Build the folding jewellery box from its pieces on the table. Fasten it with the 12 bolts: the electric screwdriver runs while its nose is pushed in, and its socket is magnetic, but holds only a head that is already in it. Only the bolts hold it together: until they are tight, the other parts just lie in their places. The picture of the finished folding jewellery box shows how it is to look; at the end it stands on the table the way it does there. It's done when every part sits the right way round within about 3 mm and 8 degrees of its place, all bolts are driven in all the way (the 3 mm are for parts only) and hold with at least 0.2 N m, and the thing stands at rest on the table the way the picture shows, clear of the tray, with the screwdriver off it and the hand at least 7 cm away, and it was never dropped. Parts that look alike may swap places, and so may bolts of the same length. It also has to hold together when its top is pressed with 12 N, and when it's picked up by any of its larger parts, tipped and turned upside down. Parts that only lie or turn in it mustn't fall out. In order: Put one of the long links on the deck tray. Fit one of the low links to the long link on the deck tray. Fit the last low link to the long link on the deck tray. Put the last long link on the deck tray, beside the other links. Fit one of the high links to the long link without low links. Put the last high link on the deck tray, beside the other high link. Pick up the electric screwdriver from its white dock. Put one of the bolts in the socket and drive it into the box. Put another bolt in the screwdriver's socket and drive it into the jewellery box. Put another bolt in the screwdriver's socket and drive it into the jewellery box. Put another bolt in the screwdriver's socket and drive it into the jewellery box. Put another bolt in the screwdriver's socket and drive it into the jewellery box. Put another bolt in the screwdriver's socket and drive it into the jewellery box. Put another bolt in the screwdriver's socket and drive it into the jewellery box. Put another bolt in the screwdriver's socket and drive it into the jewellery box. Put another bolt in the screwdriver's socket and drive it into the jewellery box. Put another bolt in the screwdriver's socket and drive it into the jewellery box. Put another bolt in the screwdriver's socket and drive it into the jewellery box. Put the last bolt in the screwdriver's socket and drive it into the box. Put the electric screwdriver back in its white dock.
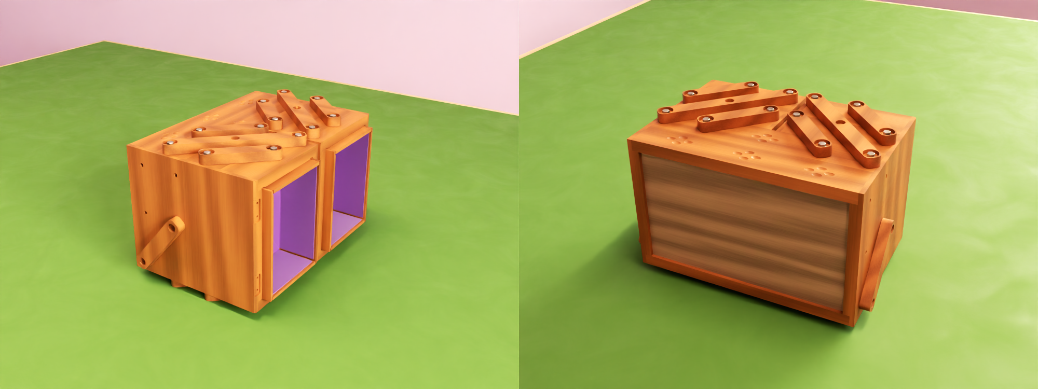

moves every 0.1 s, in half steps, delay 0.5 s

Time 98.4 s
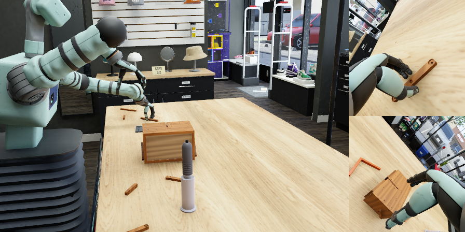C516 R455562581500600500599500516081t513490603i518589604m503589605e453506505 L462633720499600502444501417028t513480604i520440605m505439605e375574695

L497500497t500497500i500505500m500504500
Lt500496500
Lt500496500i500505500m500505500
Lt500496500i500505500m500505500
Lt500495500i500505500m500505500
Lt500495500i500505500m500505500
Lt500494500i500505500m500505500
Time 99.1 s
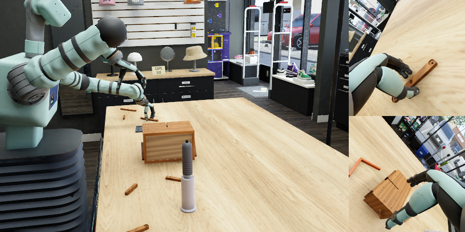C516 R455562581500600500599500516081t513490603i518589604m503589605e453506505 L462633720499600501444501417027t513481604i520442605m505441605e375574695

Lt500493500i500505500m500505500
Lt500492499i500506500m500505500
Lt500491499i500506500m500505500
Lt500490499i500506500m500505500
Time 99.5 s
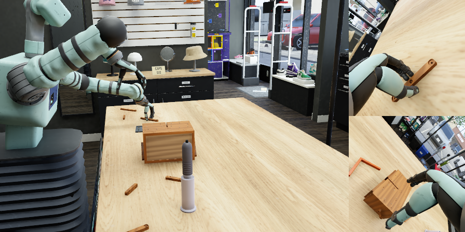C516 R455562581500600500599500516081t513490603i518589604m503589605e453506505 L461633719499600501444501417019t512479605i520448605m505447605e375574695

Lt501493498i499502499m500501499
Lt501490497i499503498m500501498
hold
hold
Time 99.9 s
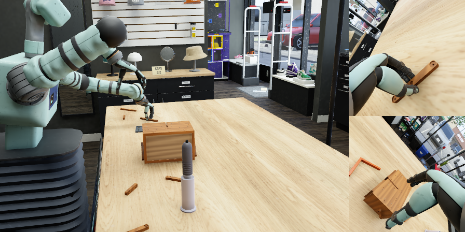C516 R455562581500600500599500516081t513490603i518589604m503589605e453506505 L461633719499600501444500417012t512478605i520453606m505453605e375574695

hold
hold
hold
hold
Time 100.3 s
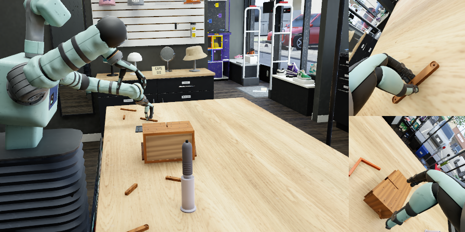C516 R455562581500600500599500516081t513490603i518589604m503589605e453506505 L462633719499600501444500417010t512477605i520455606m506453605e375574695

hold
hold
hold
hold
hold
hold
hold
hold
Lt502491498
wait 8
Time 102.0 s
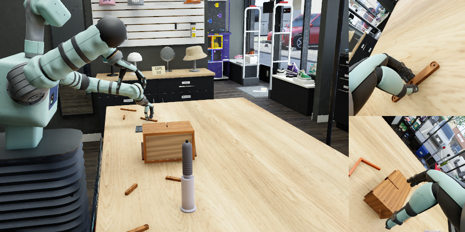C516 R455562581500600500599500516081t513490603i518589604m503589605e453506505 L461633719499600501444501417010t512477605i521454605m506453605e375574695

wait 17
R503496494 L500494497
R512490481 L500478492500502500500
R520482464 L501460479500510500500
R528472444 L502446450500520500500i498504498m499503499
R534472431 L505438430501528499500
R541480426 L506436426500530500500
R544490426 L507440425499532501500
R545500425 L510444422499532501500
R545506425 L510448419500532500500
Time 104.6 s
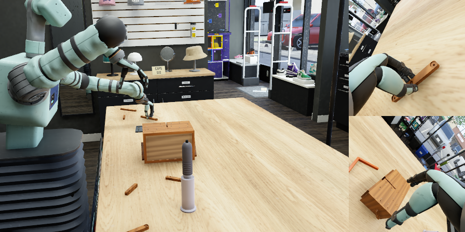C516 R459559576500600500599500516081t513490603i518589604m503589605e451505496 L462628716499600501439500421010t513476605i521454606m506452605e373570696

R544510423 L510450416499534499500t501492498
R545512422 L508450415497534500500
R547512421 L508452412499532501500t500492498
R547514421 L510458411500532500500
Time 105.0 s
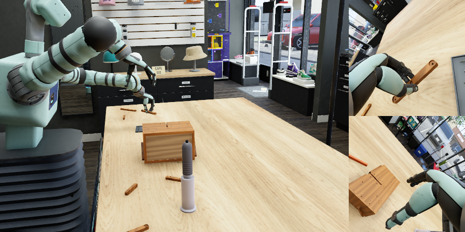C516 R469556560500600500599500516081t513490603i518589604m503589605e446508478 L464615700499600502423501437010t513476605i520454605m505453605e372564698

R544514423 L509466408499532499500
R544512426 L511470406497532500500
R544516426 L511470409499532501500
R545520425 L509472408500532500500i500504499
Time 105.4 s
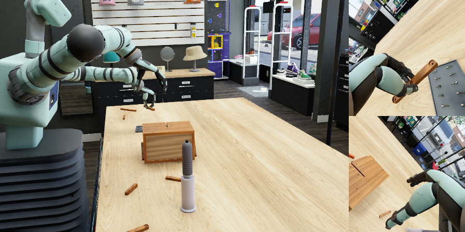C516 R478559545500600500599500516081t513490603i518589604m503589605e441512467 L466606684500600502411501455010t513476605i520454605m505453605e374562698

R546524428 L507474408499532499500
R541524432 L507476408497532500500
R535524439 L508480406499532501500
R528520452 L509484405500532500500
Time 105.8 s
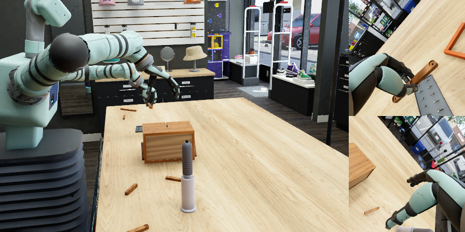C516 R490563526500600500599500516081t513490603i518589604m503589605e432518454 L469598661500600502402501481010t512476605i520454605m505453605e384563696

R519514465 L509486408500532500500
R509508478 L508486409497532500500
L509488408497532500500
L509492405499530499500e562520445
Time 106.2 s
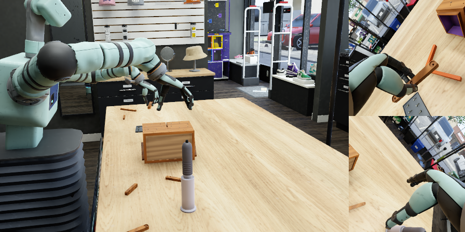C516 R499568512500600500599500516081t513490603i518589604m503589605e429521450 L471594644501600502400501502010t512476605i520454605m505453605e392565693

L509498405499528499500
L508506406499526499500
L507514408500526500500
L507518413500522500500
